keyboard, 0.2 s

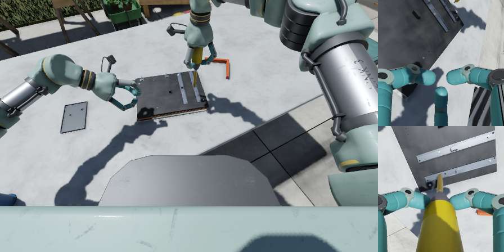R 29 409 521, -3 100 -1, 58 2 82, 28, tips 0 -23 131, 18 10 132, -19 10 132. L -187 466 410, 76 63 16, 64 -76 -1, 17, tips 0 17 133, 14 -8 132, -14 -8 132. Base. Head 0 59. Camera 1353, 0 86 52, 100 0 0

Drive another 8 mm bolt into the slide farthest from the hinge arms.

R> f10 w4 q1 l1 x15 L> a28 f6 w5 k11 q11 j2 z6 thumb 0 1 0 index 2 -1 0 middle -1 -1 0
